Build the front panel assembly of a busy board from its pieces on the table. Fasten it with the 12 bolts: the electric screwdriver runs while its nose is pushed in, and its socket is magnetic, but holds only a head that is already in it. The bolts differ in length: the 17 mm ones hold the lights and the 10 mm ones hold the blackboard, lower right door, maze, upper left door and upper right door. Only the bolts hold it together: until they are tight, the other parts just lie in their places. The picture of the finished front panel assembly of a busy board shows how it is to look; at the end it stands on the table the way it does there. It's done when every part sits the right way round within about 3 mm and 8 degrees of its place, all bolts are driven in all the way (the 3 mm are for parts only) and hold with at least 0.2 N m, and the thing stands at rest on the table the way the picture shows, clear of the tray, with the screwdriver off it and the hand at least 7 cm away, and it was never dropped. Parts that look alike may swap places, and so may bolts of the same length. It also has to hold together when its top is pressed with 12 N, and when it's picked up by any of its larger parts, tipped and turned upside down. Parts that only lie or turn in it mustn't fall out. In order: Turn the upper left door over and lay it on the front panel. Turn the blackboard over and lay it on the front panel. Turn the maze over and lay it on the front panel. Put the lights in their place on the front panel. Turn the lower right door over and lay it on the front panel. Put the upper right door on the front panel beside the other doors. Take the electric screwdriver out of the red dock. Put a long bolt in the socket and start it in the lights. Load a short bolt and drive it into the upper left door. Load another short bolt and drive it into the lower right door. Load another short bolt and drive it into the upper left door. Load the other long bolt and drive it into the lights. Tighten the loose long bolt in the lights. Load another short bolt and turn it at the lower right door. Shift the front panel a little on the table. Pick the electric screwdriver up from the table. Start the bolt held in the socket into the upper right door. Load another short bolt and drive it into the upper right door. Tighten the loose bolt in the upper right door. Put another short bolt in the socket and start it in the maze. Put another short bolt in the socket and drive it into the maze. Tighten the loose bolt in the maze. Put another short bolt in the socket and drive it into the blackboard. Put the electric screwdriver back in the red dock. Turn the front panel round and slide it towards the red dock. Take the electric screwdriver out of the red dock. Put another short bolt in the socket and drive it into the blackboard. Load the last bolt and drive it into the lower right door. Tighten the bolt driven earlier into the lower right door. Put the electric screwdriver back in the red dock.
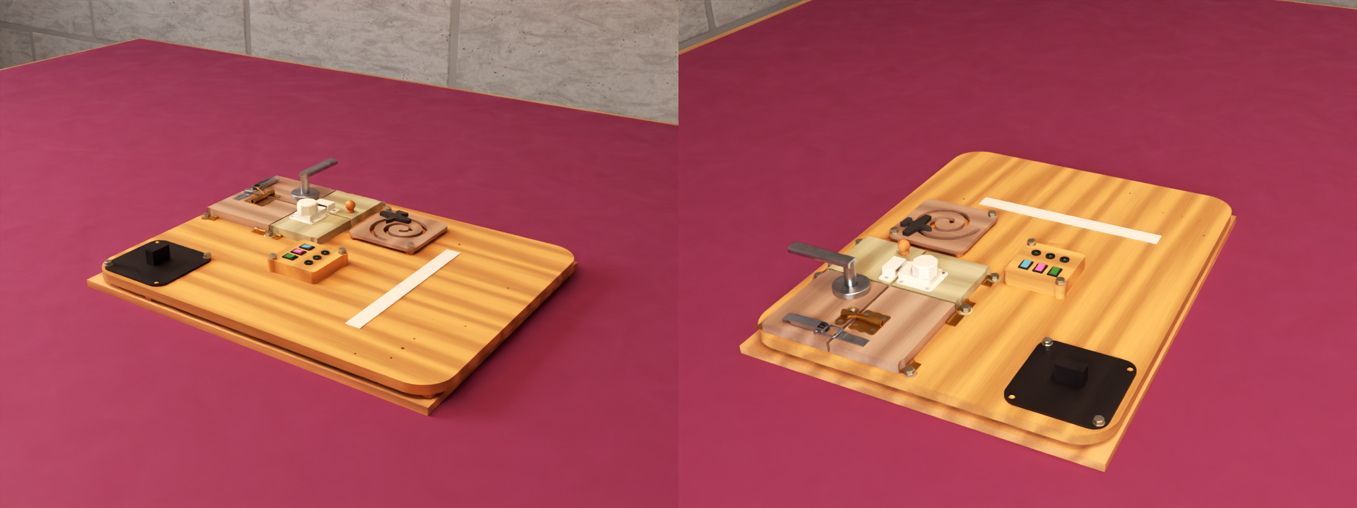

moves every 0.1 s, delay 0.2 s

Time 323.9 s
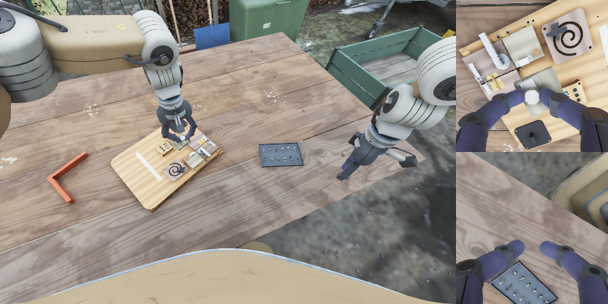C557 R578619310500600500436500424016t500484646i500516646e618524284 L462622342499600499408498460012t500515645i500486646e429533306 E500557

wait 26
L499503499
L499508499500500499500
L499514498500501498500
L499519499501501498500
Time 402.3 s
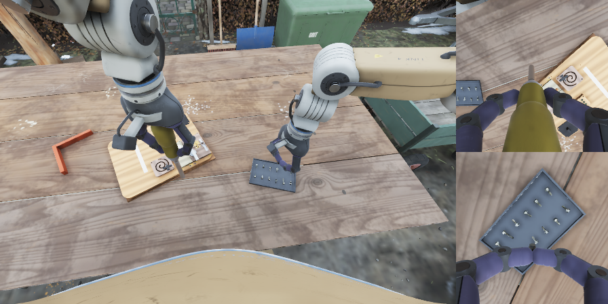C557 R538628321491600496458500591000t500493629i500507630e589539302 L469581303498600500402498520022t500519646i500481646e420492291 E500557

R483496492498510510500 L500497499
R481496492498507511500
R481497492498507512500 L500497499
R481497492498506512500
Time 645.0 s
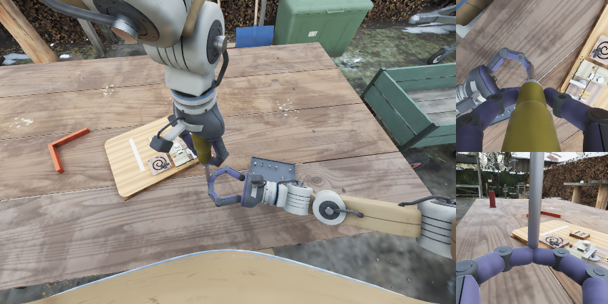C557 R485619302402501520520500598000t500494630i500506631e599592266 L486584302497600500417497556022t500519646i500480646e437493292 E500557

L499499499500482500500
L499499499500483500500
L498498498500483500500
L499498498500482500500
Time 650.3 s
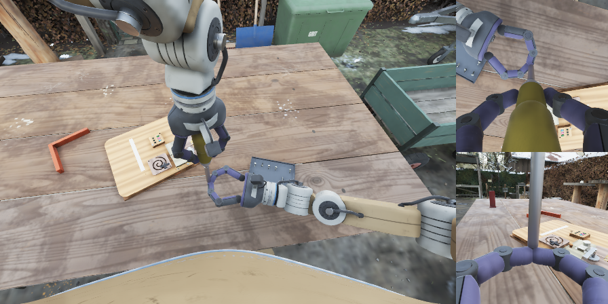C557 R485619302402500520520500598000t500494630i500505631e599592266 L485585302498600498408497461022t500519646i500480646e436498295 E500557

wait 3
L499499499
hold
L500499499
L500499498
L499499497
L498499498
hold
L498500499
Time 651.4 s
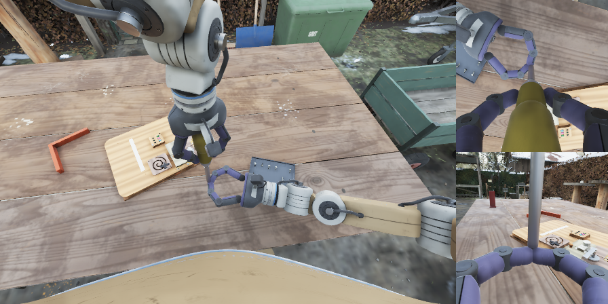C557 R485619302402500520520500598000t500494630i500505631e599592265 L486585302498600498408497461022t500519646i500480646e436498295 E500557

hold
L499499499
hold
hold
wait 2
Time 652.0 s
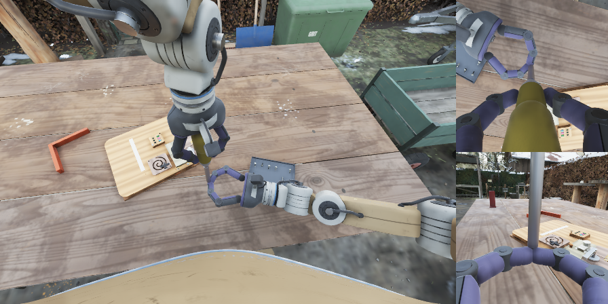C557 R485619302402500520520500598000t500494630i500505631e599592266 L485585302498600498408497461022t500519646i500480646e435498295 E500557

L499500499
L499500500
L500500499
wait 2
L499500497
L498500498
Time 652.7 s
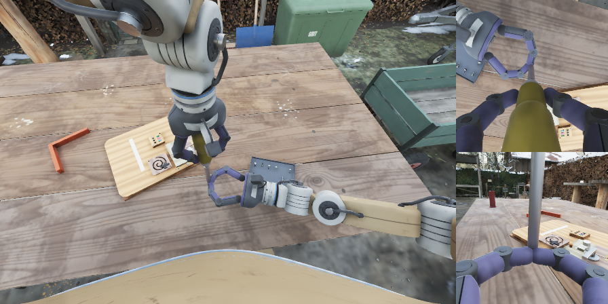C557 R485620302402501520520500598000t500494630i500505631e599592265 L486585302498600498408497461022t500519646i500480646e436498295 E500557

hold
hold
hold
hold
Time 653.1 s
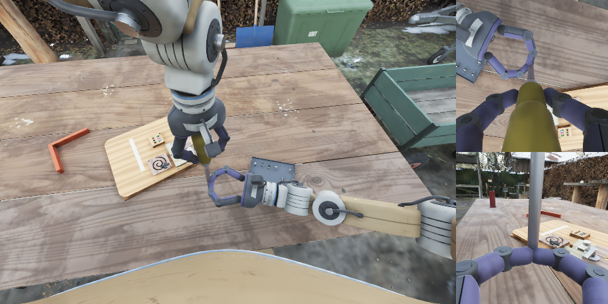C557 R485620302402500520520500598000t500494630i500505631e599592265 L485585302498600498408497461022t500519646i500480646e436498295 E500557

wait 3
L499499499500506500500
L499499499500514500500
L499499499500517500500
L499499498500518500500
L499499498500518500500
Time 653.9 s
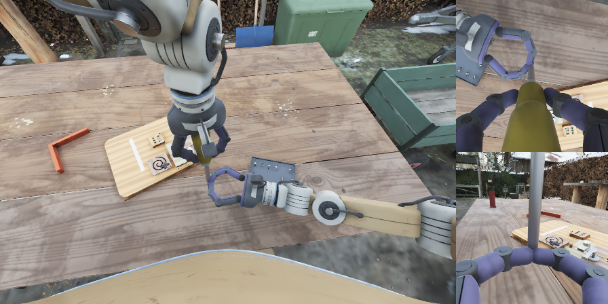C557 R485619302402500520520500598000t500494630i500505631e599592265 L485585302498600498405498470022t500519646i500480646e436497295 E500557

L499499498500518500500e502495497
L499499499500518500500
L499499499501518500500
L499500499500517500500
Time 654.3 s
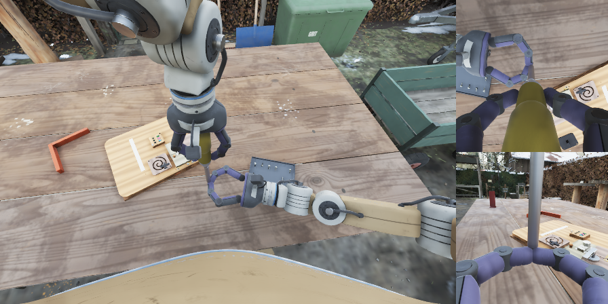C557 R485620302402500520520500598000t500494630i500505631e599592265 L485585302498600499400498496022t500519646i500480646e436496294 E500557

L499499499500517500500
L500499499500518500500
L500499499500518500500
L499499499500518500500
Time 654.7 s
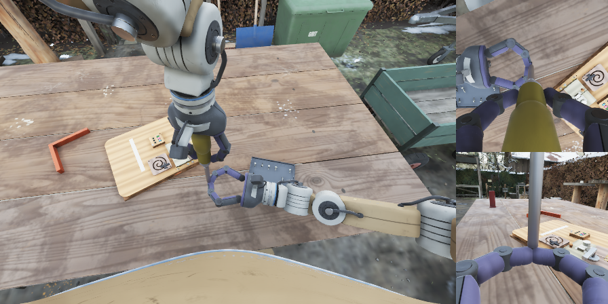C557 R485620302402500520520500598000t500494630i500505631e599592265 L485585302498600500403498523022t500519646i500480646e436495293 E500557

L499499499501518500500
L499499499501517500500
L499499499500517500500e501496497
L499499499500518500500
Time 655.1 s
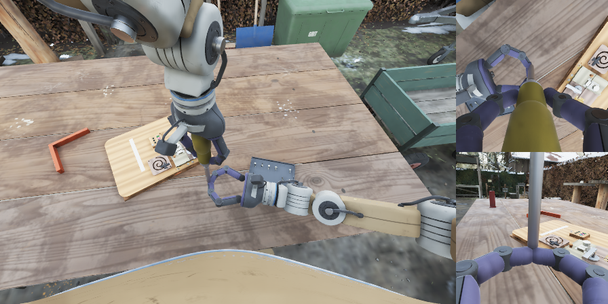C557 R485620302402500520520500598000t500494630i500505631e599592265 L486585302498600500412498548022t500519646i500480646e436494292 E500557

L499499499500518500500
L499499498500518500500
L499499498500516500500
L499499499501504500500
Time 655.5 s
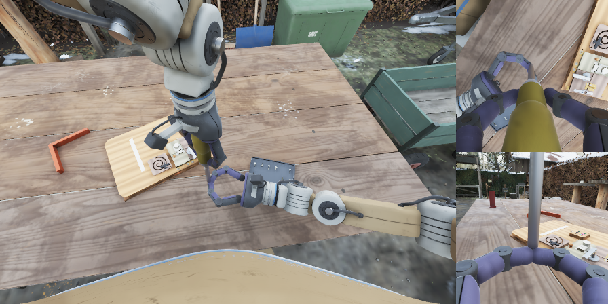C557 R485620302402500520520500598000t500494630i500505631e599592266 L486585303498600501428498570022t500519646i500480646e437492291 E500557

L499499499501490500500
L499499499500484500500
L500499499500482500500
L500499499500482500500
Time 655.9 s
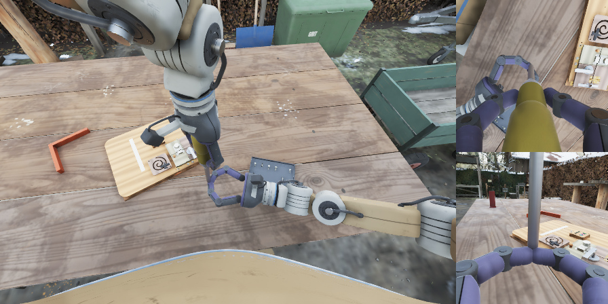C557 R485620302402500520520500598000t500494630i500505631e599592266 L486585302498600501433498574022t500519646i500480646e437492291 E500557

L499499499500482500500
L499499499501482500500e499502501
L499500499501482500500
L499500499500482500500
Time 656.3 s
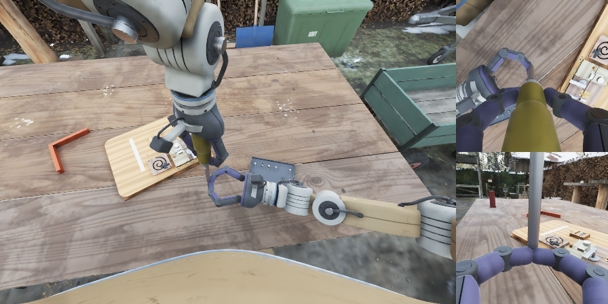C557 R485620302402500520520500598000t500494630i500505631e599592266 L486585302497600500415498553022t500519646i500480646e437494292 E500557

L499499499500482500500
L498499499500483500500
L498499498500483500500
L499499498501482500500
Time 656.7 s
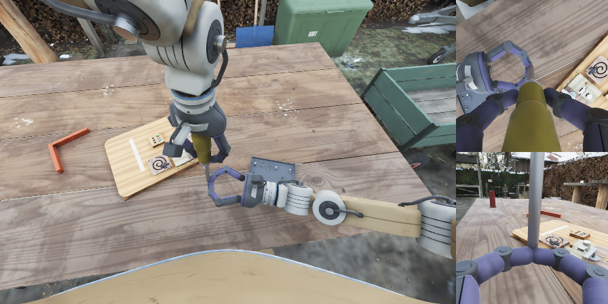C557 R485619302402501520520500598000t500494630i500506631e599592266 L485585302497600500404497528022t500519646i500480646e437495293 E500557

L500499498501482500500e500501501
L500499499500483500500
L499499499500483500500
L499499499500483500500
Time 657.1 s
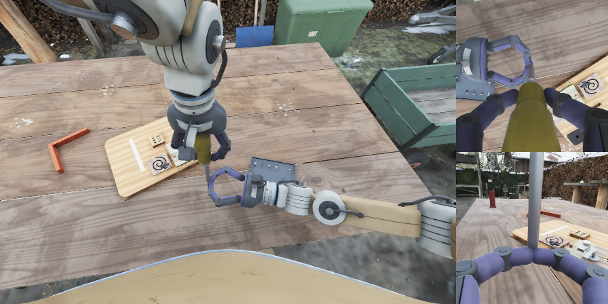C557 R485619302402501520520500598000t500494630i500505631e599592266 L485585302497600500400498505022t500519646i500480646e436496294 E500557

L499499499500482500500
L499499499500482500500
L499499499500483500500
L499499499500489500500
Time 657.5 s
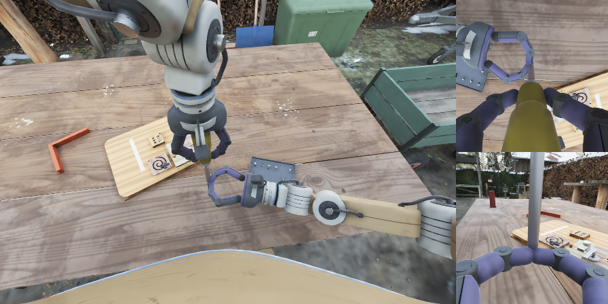C557 R485619302402500520520500598000t500494630i500505631e599592266 L485585302498600499403497476022t500519646i500480646e436497295 E500557

L499499499500496500500
hold
L499498499
hold
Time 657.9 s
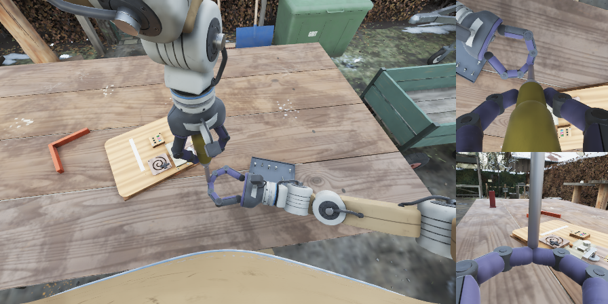C557 R485619302402501520520500598000t500494630i500505631e599592266 L485585302498600498408497460022t500519646i500480646e436498295 E500557

L499497498
hold
hold
L499498499
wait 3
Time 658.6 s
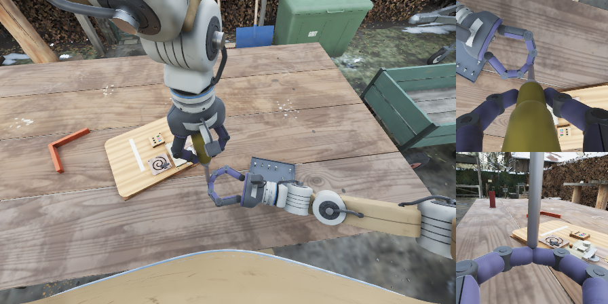C557 R485619302402500520520500598000t500494630i500505631e599592266 L485584302498600498408497460022t500519646i500480646e435498295 E500557

hold
L499497499
L499496499
L499494499500502500500
Ri500495498 L499494499500506500500
L500494500500512500500e501494496
L500495501500520500500
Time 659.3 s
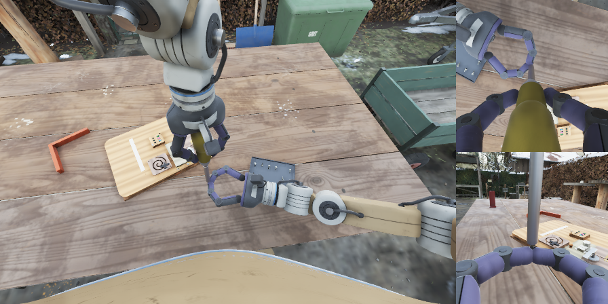C557 R485619302402500520520500598000t500494630i500505631e600592266 L485583302498600498408497461022t500519646i500480646e435497295 E500557

Rt500504497 L500497502500527499500
L500498503500528499500
L500499503501526500500
L500499501501519500500
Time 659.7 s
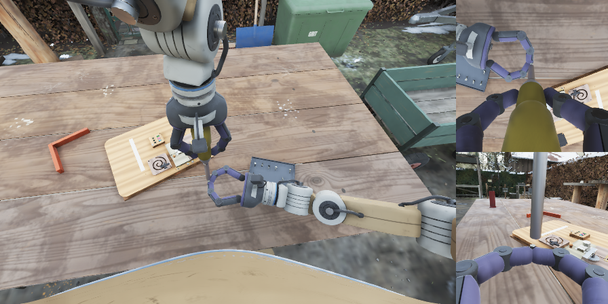C557 R485619302402500520520500598000t500494630i500505631e599592266 L486582303498600499401498488022t500519646i500480646e436495293 E500557

L500499500500512500500
L499499499500506500500
L499499499
hold
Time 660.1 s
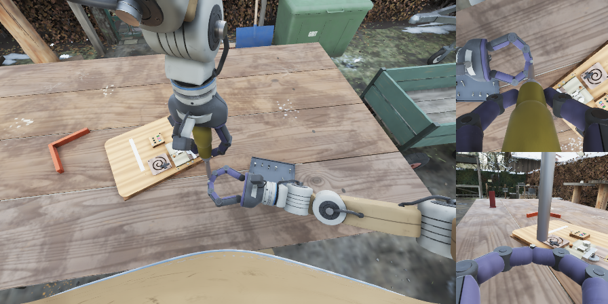C557 R485619302402500520520500598000t500494630i500505631e599592266 L486582304498600500402498517022t500519646i500480646e436494293 E500557

hold
hold
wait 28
L499499497500494500500e500499500
L498500496500487500500
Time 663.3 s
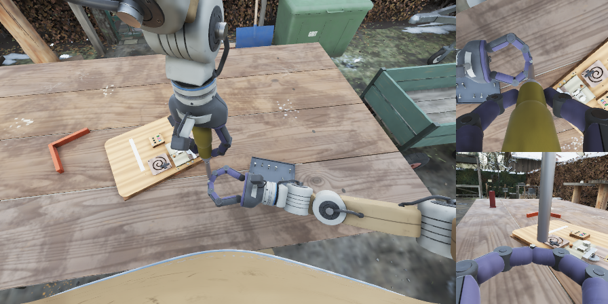C557 R485619302402500520520500598000t500494630i500505631e600592266 L486583304498600500402498519022t500519646i500480646e437494293 E500557

L498500495500484500500
L498500495500484500500
L498500496500484500500
L498500497500484500500
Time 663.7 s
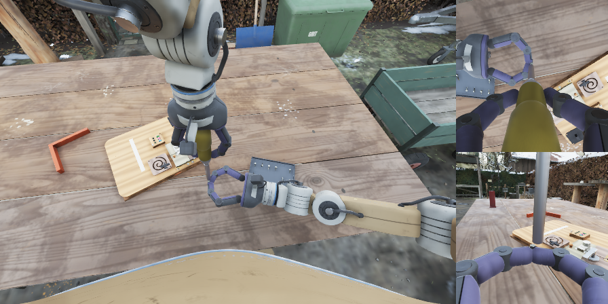C557 R485620302402501520520500598000t500494630i500505631e599592266 L486584303497600499400498501022t500519646i500480646e436495293 E500557

L499499498500484500500
L499499499500483499500
L499499499500484499500
L500499498500485500500
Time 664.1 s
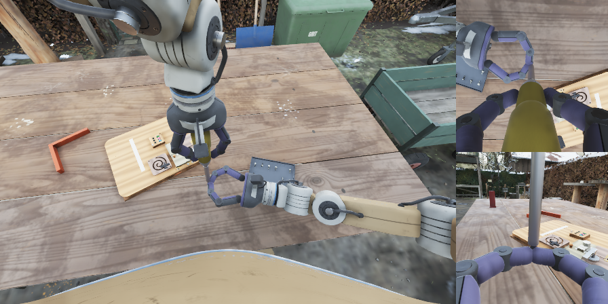C557 R485620302402501520520500598000t500494630i500505631e599592266 L485584302497600499402497480022t500519646i500480646e436497294 E500557

L500498497500491500500
L499498497
L498498499
Le500498498
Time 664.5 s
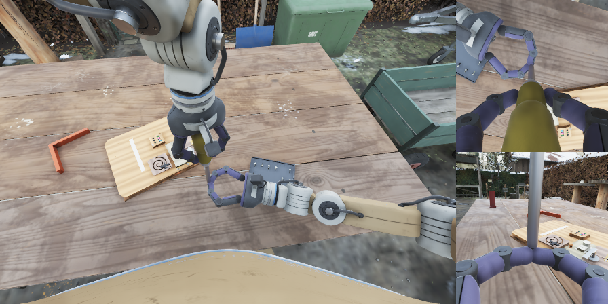C557 R485620302402500520520500598000t500494630i500505631e599592266 L485584302498600498408498460022t500519646i500480646e435498295 E500557

L498499500
hold
L499498500
L500499499
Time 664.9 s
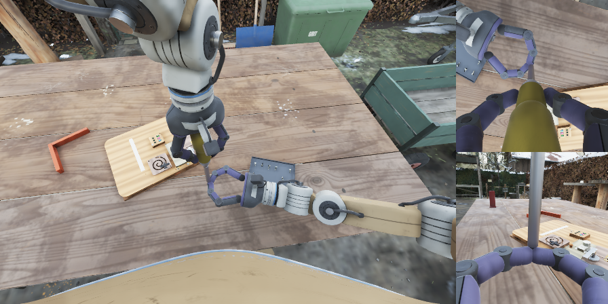C557 R485619302402501520520500598000t500494630i500505631e600592266 L485584302498600498408498460022t500519646i500480646e435497295 E500557

hold
L500499498
hold
hold
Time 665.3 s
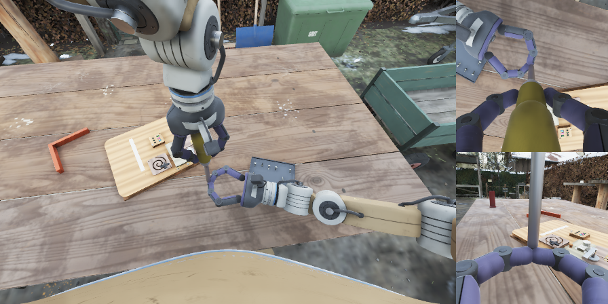C557 R485619302402501520520500598000t500494630i500505631e600592266 L485584302498600498408498460022t500519646i500480646e435497295 E500557

L498499499
hold
hold
hold
hold
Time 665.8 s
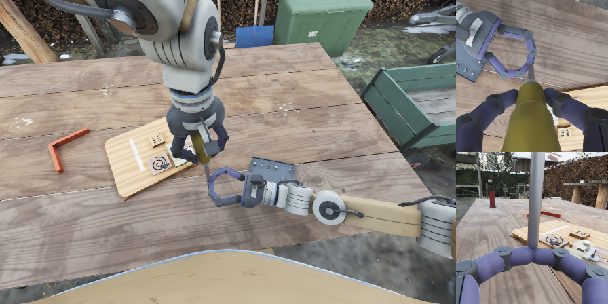C557 R485619302402501520520500598000t500494630i500505631e599592266 L485585302499600498408498460022t500519646i500480646e435498295 E500557

hold
Ri500496498
hold
L500499499
hold
L500499498
L499499498
hold
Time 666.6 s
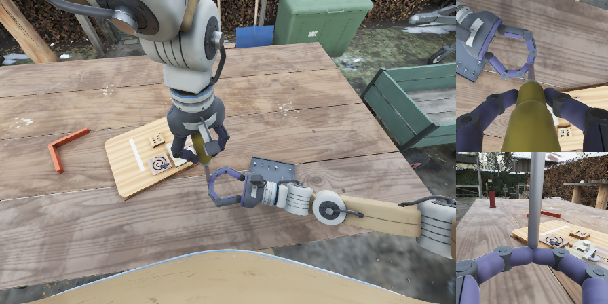C557 R485619302402500520520500598000t500494630i500505631e599592266 L485585302498600498408498460022t500519646i500480646e435498295 E500557

hold
L499500499
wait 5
L499499499501503500500
L499499499501511500500
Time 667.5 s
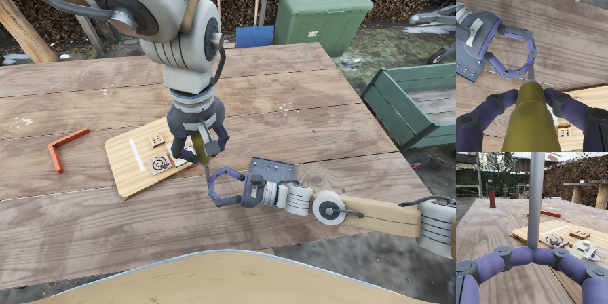C557 R485619302402501520520500598000t500494630i500505631e599592265 L485585302498600498408498460022t500519646i500480646e435498295 E500557

L499499499500516500500
L499499499500518500500
L499499499500518500500
L499499499500518500500
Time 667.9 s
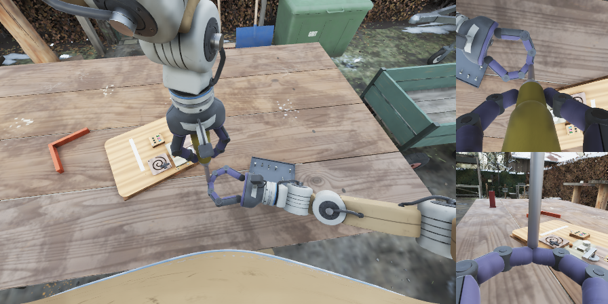C557 R485619302402500520520500598000t500494630i500505631e599592266 L485585302498600499404498473022t500519646i500480646e435497295 E500557

L499499499501518500500
L499499499501517500500e502495497
L499499499500518500500
L499499499500518500500i500545472
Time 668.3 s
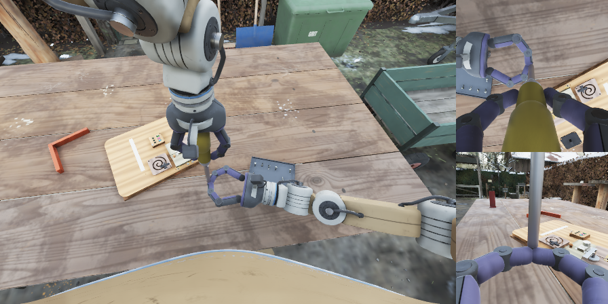C557 R485619302402500520520500598000t500494630i500505631e599592266 L485584302498600499400498497022t500519646i500480646e435496294 E500557

L499499499501517500500
L500499499501517500500
L500499499500518500500
L499499499500518500500
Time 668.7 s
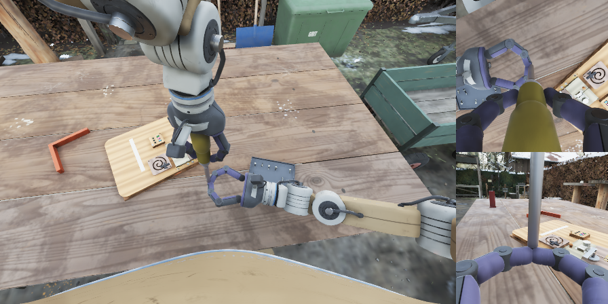C557 R485620302402500520520500598000t500494630i500505631e599592266 L485585303498600499403498523022t500519646i500480646e436495293 E500557

L499499499501518500500
L499499499501518500500
L499499499500517500500
L499499499500517500500e501496497
